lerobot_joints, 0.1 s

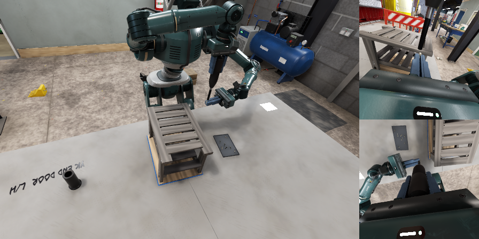R joints 118 13 -86 89 -62 100 -100, 389 9 408, 0 -1 -100, 0 -100 1, 37. L joints 43 51 -63 112 -40 36 -82, 386 18 229, 0 -99 -11, -100 0 0, 2. Torso joints 397. Base. Camera 914 -435 735, -63 36 -69, 41 90 10
{"right_j1.pos": 118.2, "right_j2.pos": 12.6, "right_j3.pos": -86.3, "right_j4.pos": 89.2, "right_j5.pos": -62.3, "right_j6.pos": 99.8, "right_j7.pos": -100.1, "right_grip.pos": 33, "left_j1.pos": 42.7, "left_j2.pos": 51.1, "left_j3.pos": -62.5, "left_j4.pos": 112.4, "left_j5.pos": -40.2, "left_j6.pos": 36.2, "left_j7.pos": -81.7, "left_grip.pos": 2, "t1.pos": 396.5, "forward.pos": 0.0, "left.pos": 0.0, "turn_left.pos": 0.0}

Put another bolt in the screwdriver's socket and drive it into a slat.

{"right_j1.pos": 117.5, "right_j2.pos": 13.2, "right_j3.pos": -86.5, "right_j4.pos": 91.1, "right_j5.pos": -62.7, "right_j6.pos": 98.8, "right_j7.pos": -99.1, "right_grip.pos": 0, "left_j1.pos": 42.7, "left_j2.pos": 51.2, "left_j3.pos": -62.5, "left_j4.pos": 112.6, "left_j5.pos": -40.3, "left_j6.pos": 36.2, "left_j7.pos": -81.7, "left_grip.pos": 0, "t1.pos": 396.7, "forward.pos": 0.0, "left.pos": -0.1, "turn_left.pos": 0.0}
